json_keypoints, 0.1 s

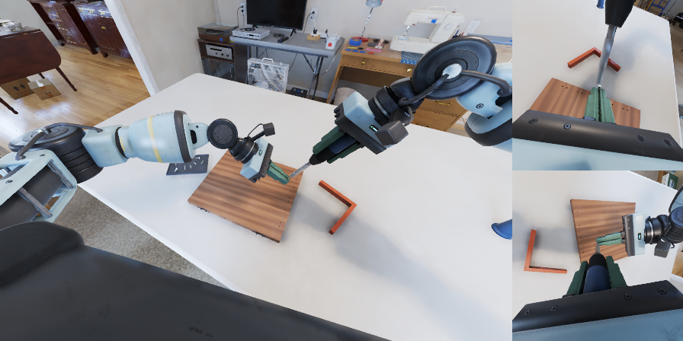R 512 -64 988, 0 50 -87, 0 87 50, 32. L 508 14 872, 0 -79 -61, -100 0 0, 2. Base. Head 14 50. Camera 205 19 1257, 62 16 -77, 24 -97 0
{"right": {"points": [511.5, -123.6, 1092.3, 511.8, -86.6, 975.3, 512.0, -41.5, 1001.0]}, "left": {"points": [508.1, 109.5, 945.3, 496.7, 14.3, 872.4, 518.3, 14.2, 872.3]}, "base": [0.0, 0.0, 0.000], "head": [0.247, 0.874]}

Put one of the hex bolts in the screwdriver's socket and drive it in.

{"right": {"points": [507.8, -120.6, 1089.3, 508.0, -69.6, 980.2, 508.1, -52.2, 990.1]}, "left": {"points": [507.9, 109.7, 945.7, 497.4, 14.5, 872.7, 517.4, 14.5, 872.7]}, "base": [0.0, 0.2, 0.000], "head": [0.249, 0.874]}
